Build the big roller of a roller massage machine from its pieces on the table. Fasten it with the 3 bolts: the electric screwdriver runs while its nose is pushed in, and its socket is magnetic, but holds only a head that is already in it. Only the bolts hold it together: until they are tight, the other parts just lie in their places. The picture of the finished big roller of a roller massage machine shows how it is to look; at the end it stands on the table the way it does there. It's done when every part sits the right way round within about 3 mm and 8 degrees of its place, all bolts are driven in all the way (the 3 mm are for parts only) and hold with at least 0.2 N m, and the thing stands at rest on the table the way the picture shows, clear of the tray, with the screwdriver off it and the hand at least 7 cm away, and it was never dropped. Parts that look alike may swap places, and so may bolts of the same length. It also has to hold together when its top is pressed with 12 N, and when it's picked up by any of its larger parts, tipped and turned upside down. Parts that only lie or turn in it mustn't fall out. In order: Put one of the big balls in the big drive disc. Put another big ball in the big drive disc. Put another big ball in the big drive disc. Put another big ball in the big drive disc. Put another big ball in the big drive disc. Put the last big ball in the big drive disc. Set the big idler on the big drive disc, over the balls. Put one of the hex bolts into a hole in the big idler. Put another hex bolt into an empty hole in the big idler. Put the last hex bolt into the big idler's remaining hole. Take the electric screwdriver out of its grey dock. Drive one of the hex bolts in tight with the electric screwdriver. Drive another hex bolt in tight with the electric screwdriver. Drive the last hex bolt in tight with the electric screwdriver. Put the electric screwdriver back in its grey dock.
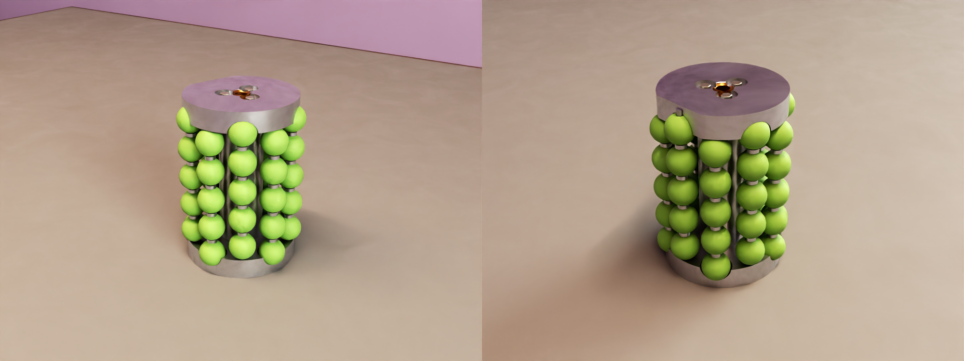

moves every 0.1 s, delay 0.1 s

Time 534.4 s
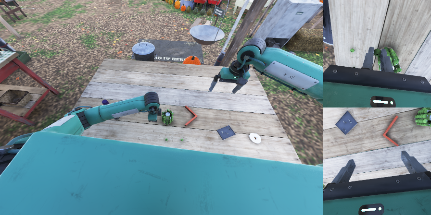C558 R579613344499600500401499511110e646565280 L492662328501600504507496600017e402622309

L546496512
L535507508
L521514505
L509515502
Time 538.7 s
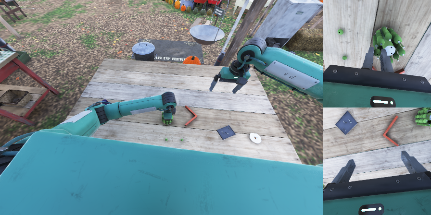C559 R579612344499600500401499511110e646565280 L508670333501600505507495600017e416623313

L499501499
L499502499
L499503499
L499504499
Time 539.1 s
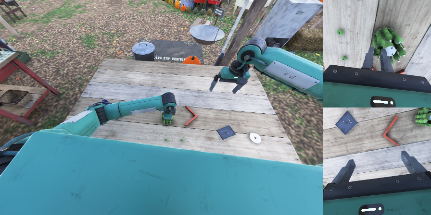C559 R579612344499600500401499511110e646565280 L508671333501600505507495600017e416624313

L498504499
L498504499
hold
hold
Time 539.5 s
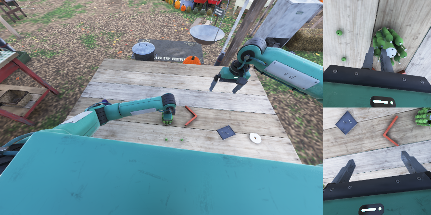C558 R579613344499600500401499511110e646565280 L508672333502600505507494600017e416624313

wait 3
L499500499
hold
L499500499500500501515
L499500499500500500510
hold
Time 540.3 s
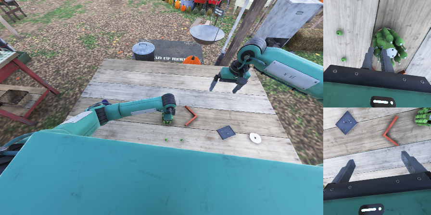C558 R579612344499600500401499511110e646565280 L508673333501600505507495600032e416624313

L499499500500500500500
hold
hold
hold
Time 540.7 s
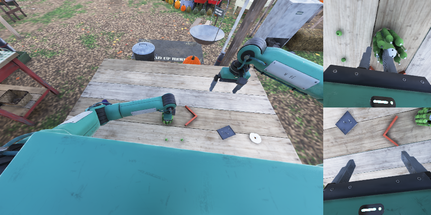C558 R579612344499600500401499511110e646565280 L508673333501600505507495600027e416624313

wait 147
R497502496500501500500 L499496498
R495506493500503500492 L499491498
R491514487500506500500 L496481499500502500500
R487522481500508500488 L490472500500504500500
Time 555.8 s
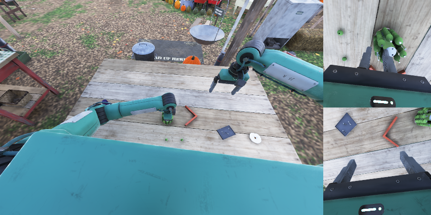C559 R577616342499600500401499516102e646566279 L508669333501600505508495600027e416623314

R482530474500511500500 L478472501500509500500
R479536469500513500491 L465479501499514501500
R478539467500515500500 L456485501499517501500
R479539466500515500491 L453487502499519501500
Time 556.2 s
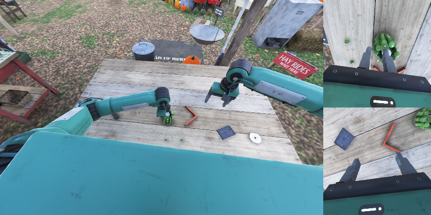C558 R569630330499600500406499534084e646573277 L495659333501600505526495596027e403616315

R479539465500515500500 L454488502499519501500
R478539465500514500491 L455488502499519501500
R478539466500514500500 L456489502499519501500e460480488
R478539468500515500490 L455489502499518501500
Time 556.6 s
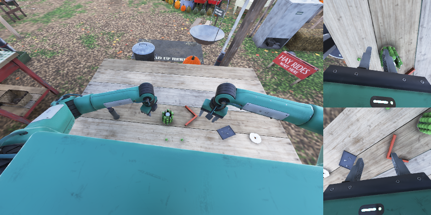C558 R561647316499600500415500553066e644583276 L476655334501600503552497585027e385606312

R477539470500515500500 L455488501499518501500
R475538471500515500490 L455488501499518501500
R472538475500516500500 L455489501499519501500
R468539480501517500491e476534508 L456491501499519501500
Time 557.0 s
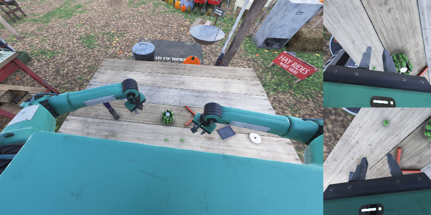C558 R551664304500600499430500571046e638597277 L457650335501600502573498568027e369596304

R464538488501516500500 L459491501499517501500
R461537496500514500500 L464490501499515501500
R470536500500510500500 L474492501499511500500
R484535501500505500500 L484495500499507500500
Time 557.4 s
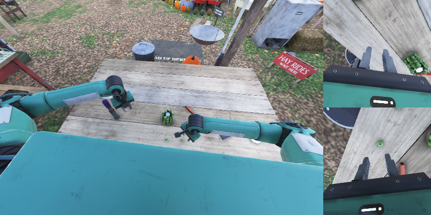C558 R536681302500600499445501584037e626611281 L443647336500600501586499551027e359587296

R496527501501502501500 L493497499
R501518500501501501503 L498498499
R502508499
R501502499500500500496
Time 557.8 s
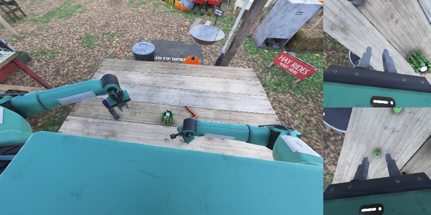C558 R535689302500600500447500585040e623615280 L440646336500600500587500549027e357586295

hold
L501500499500501500500
hold
hold
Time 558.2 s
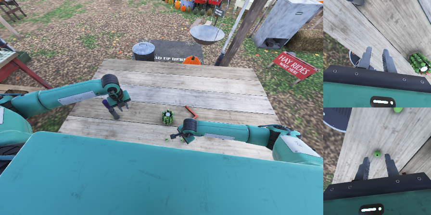C558 R535689302500600500447500585037e623615280 L441647336500600500588500548027e357586295

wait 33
R501503499
R501507499
R501512499
R501516499
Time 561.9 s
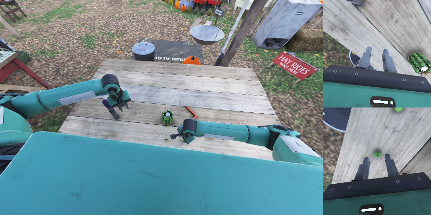C558 R535691302500600500447500585037e623616279 L441647336500600500588500548027e357586295

R500516499
R500513499
R500508499
hold
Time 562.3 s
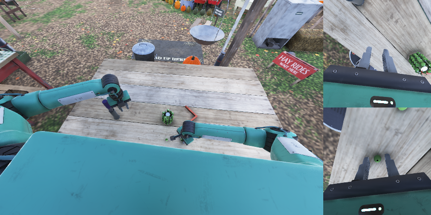C558 R535698302500600500447500585037e622618278 L441647336500600500588500548027e357586295

hold
R501499500500500500464
hold
hold
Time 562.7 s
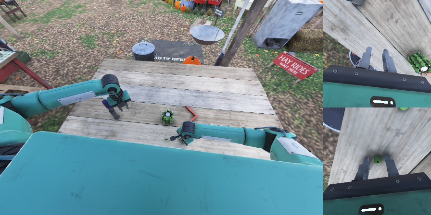C558 R535698302500600500447500585025e622618279 L441647336500600500588500548027e357586295

hold
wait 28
R500499499
R500495499
R500489500
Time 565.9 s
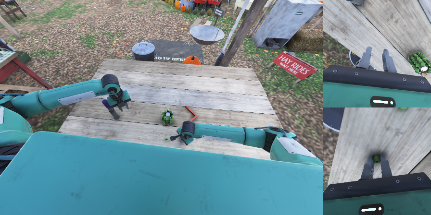C558 R535698302500600500447500585017e622618279 L441647336500600500588500548027e357586295

R499479501
R498470502
R494463507
R490460514501500501500
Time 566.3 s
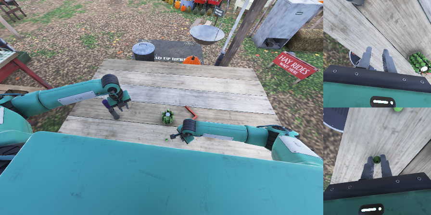C558 R535688303500600500447500585017e623614281 L441647336500600500588500548027e357586295

R484462523 L500499499
R480466530
R477470536501499501500
R476472538
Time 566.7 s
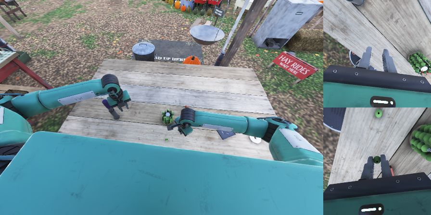C558 R527673314499600501447499585017e616610292 L440647336500600500588500548027e357586295

R477474538501500501500
R477476537501500502500
R480489531
R485503523501500501500
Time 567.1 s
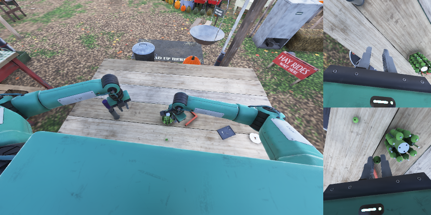C559 R517663330496600502447497584017e607606302 L441647336500600500588500548027e357586295

R492511512
R497511503
R500507499
hold
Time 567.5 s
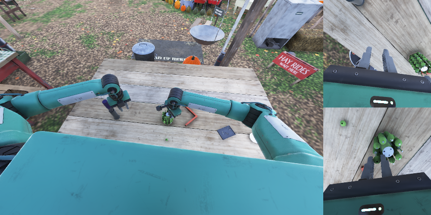C559 R514667334496600502447496584017e604608302 L441647336500600500588500548027e357586295

hold
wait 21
R502500498
R502502498
R502503498
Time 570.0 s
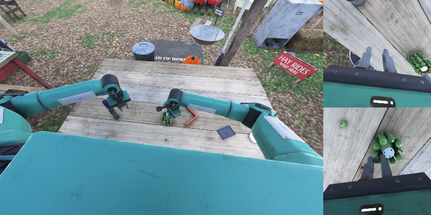C559 R514668334496600502447496584017e604608302 L441647336500600500588500548027e357586295

R502502499
R502501499
R501501499
R501501499
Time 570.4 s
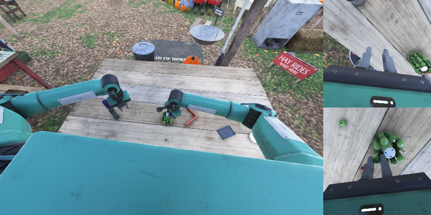C559 R514669334496600502447496584017e604608302 L441647336500600500588500548027e357586295

hold
R501500499
R500501499
hold
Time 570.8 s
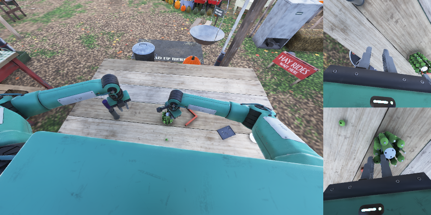C559 R514669334496600502447496584017e604608302 L441647336500600500588500548027e357586295

R500501498
R501502498
hold
R501502499
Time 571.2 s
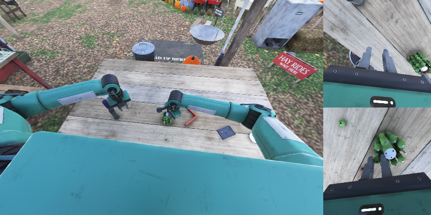C559 R514670334496600502447496584017e604609301 L441647336500600500588500548027e357586295

hold
R501501499
R501502499
R501504499
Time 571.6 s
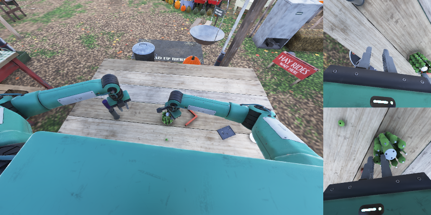C558 R514671334496600502447496584017e604609301 L441647336500600500588500548027e357586295

R501505499
R501504499
R501503499
hold
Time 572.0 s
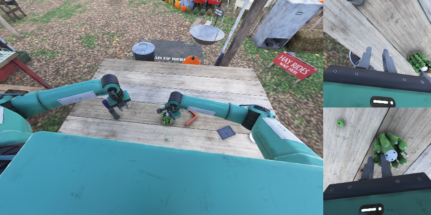C558 R514673334496600502447496584017e604610301 L441647336500600500588500548027e357586295

hold
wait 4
R501500499500500500514
R501500499500500500510
hold
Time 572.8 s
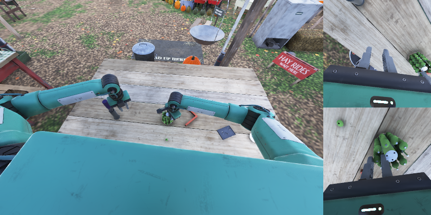C558 R514673334496600502447496584031e603610301 L441647336500600500588500548027e357586295

hold
hold
hold
R501499499501500500506
hold
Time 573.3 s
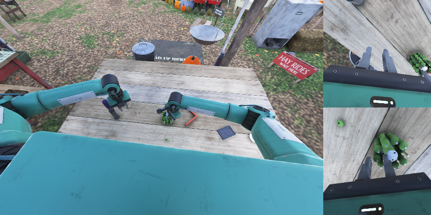C559 R514673334496600503447496584027e603610301 L441647336500600500588500548027e357586295

hold
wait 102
R501496499
R501492499
R501484499
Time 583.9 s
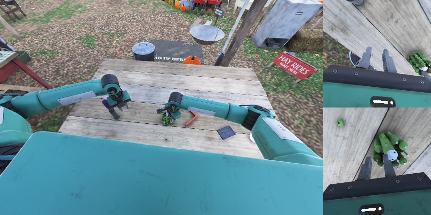C559 R514672334496600503447496584027e604609301 L441647336500600500588500548027e357586295

R500475498500500500506
R498474489
R496481475499500500500
R493496464499501499500
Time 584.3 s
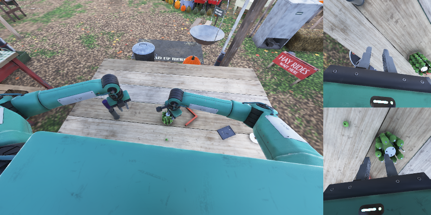C559 R514663329496600502447496584033e605607302 L441647336500600500588500548027e357586295

R491511459499501499500
R490522457499500498500
R491527458499500498503
R492530462499500499500
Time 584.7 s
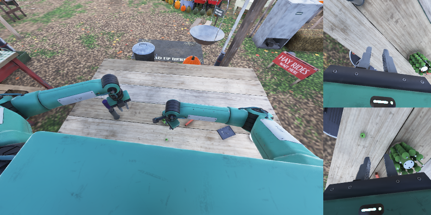C558 R510671313499600501447498585035e602614299 L441647336500600500588500548027e357586295

R494534468
R497534477
R499532486
R500525494
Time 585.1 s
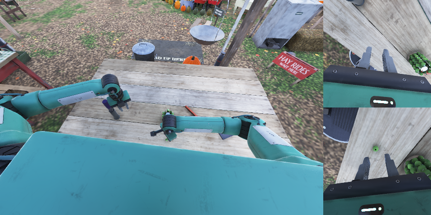C558 R508685303499600501447499585036e600621294 L441647336500600500588500548027e357586295

R500516498500500500500e497508494
R501508499
hold
R501500499
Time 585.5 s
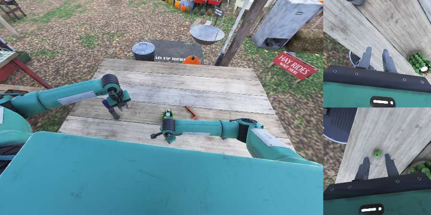C558 R508689302499600500447499585036e599623292 L441647336500600500588500548027e357586295

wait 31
R501502499
R501507499
R501512500
R502515500
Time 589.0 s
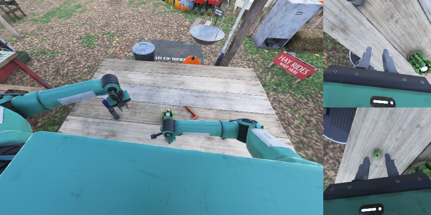C558 R508692302499600500447499585036e599624291 L441647336500600500588500548027e357586295

R502514499500500500500
R501512499
R500507500
R500503499
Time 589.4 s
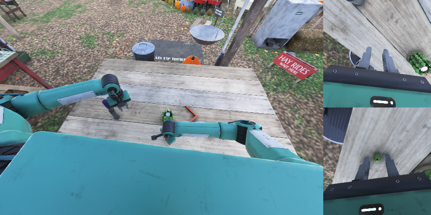C558 R508697303500600500447500585036e598625290 L441647336500600500588500548027e357586295

hold
hold
R501499499500500500464
hold
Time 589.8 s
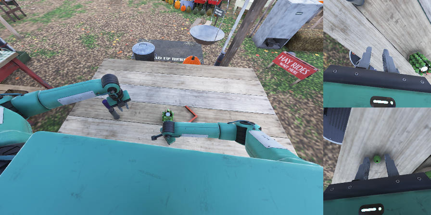C558 R508698302499600500447500585036e598625290 L441647336500600500588500548027e357586295

hold
hold
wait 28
R501498499
R501493499
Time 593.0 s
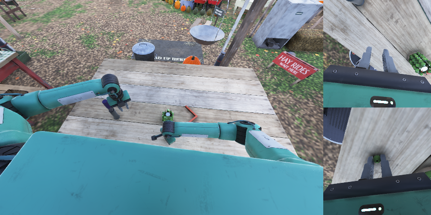C558 R508698302500600500447500585017e598625290 L441647336500600500588500548027e357586295

R500485500
R500474501
R500464505
R500457511
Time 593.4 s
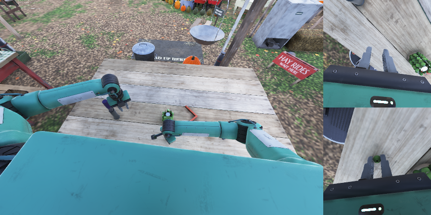C558 R508690303499600500447499585017e600622293 L441647336500600500588500548027e357586295

R501454519
R501456528
R500461536
R499465541
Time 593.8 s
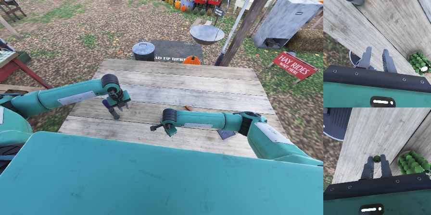C558 R508672313500600500447500585017e600613301 L441647336500600500588500548027e357586295

R498468544
R498473546e490483516
R498480548
R498489550
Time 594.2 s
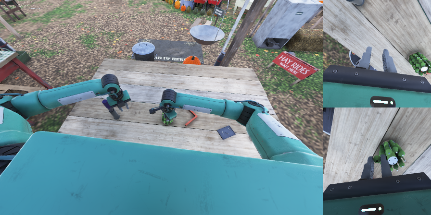C559 R507660332500600500447500585017e596606308 L441647336500600500588500548027e357586295

R499500545
R500514530
R501522515
R501520504
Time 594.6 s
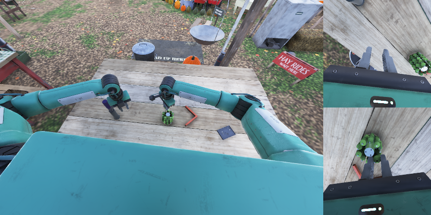C559 R506662348500600500447500585017e591604310 L441647336500600500588500548027e358586294

R501513499
R501506499
hold
hold
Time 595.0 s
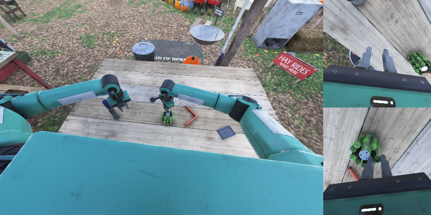C559 R506667349499600500447500585017e590605310 L441647336500600500588500548027e357586295

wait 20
R500500498
R500501498
R500503498
R501503498
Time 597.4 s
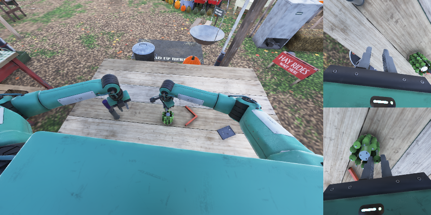C559 R506667349500600500447500585017e590606310 L441647336500600500588500548027e357586295

R501503498
hold
R500501499
hold
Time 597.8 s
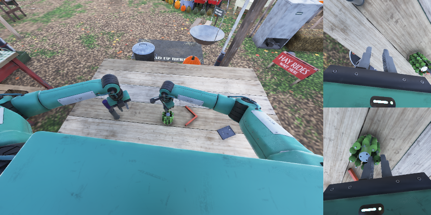C559 R506669348500600500447500585017e590606309 L441647336500600500588500548027e357586295

R501501499
hold
R501501499
hold
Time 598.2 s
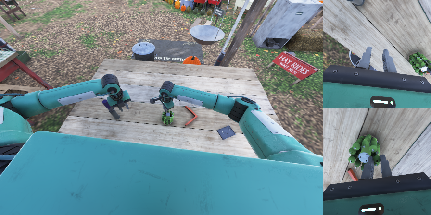C559 R506669349499600500447500585017e590606309 L441647336500600500588500548027e357586295

R501501499
R501501499
R501501499
R501501499
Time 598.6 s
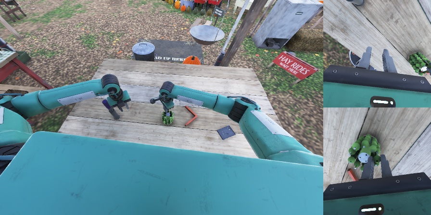C559 R506670349499600500447500585017e590607309 L441647336500600500588500548027e357586295

R501501499
R501502499
R501503499
R501505499
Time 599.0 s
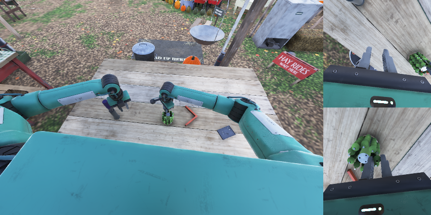C559 R506671349499600500447500585017e590607309 L441647336500600500588500548027e357586295

R501504499
R501503499
R501502499
hold
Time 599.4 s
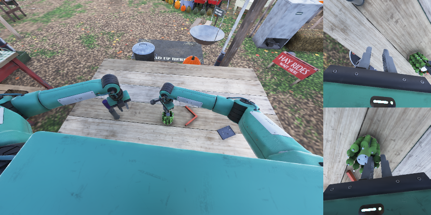C559 R506673349500600500447500585017e590608309 L441647336500600500588500548027e357586295

hold
hold
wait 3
R501499499500500500515
R501499499500500500510
